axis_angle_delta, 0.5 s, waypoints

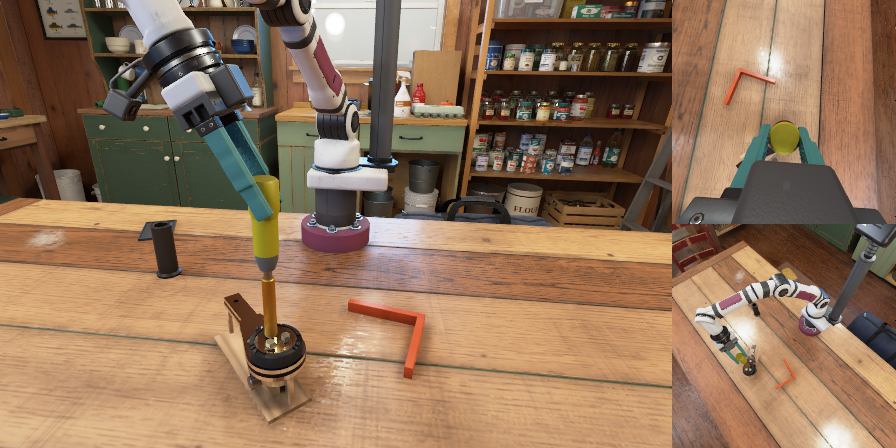R 484 -21 262, 0 46 -89, 100 1 1, 34. Camera 861 99 395, -92 -10 -38, -12 99 1

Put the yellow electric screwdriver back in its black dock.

position: 0.0 -0.1 1.0; rotation: -0.97 0.24 -0.07 0.4; gripper: 2.4
